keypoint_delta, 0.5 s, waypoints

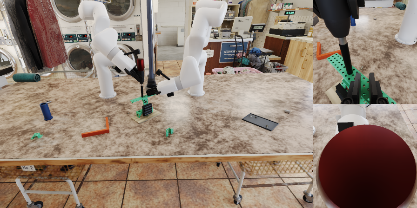R -104 279 898, 72 69 -11, -15 -1 -99, 29. L -41 383 919, -94 33 11, 12 0 99, 12. Camera 525, -1 45 89, 100 3 0

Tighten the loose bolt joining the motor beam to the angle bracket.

R500505499495502473504503531 L500502502500506494501506503
